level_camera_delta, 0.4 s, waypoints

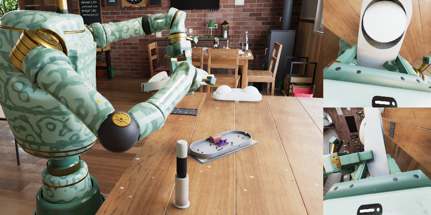R 72 228 989, 1 25 97, 11 96 -25, 50. L 73 223 1033, 11 96 -25, 41 -27 -87, 103. Base. Camera 542, -1 32 95, 100 2 0

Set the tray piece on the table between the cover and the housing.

R499500500500500500522 L500500500500500500490
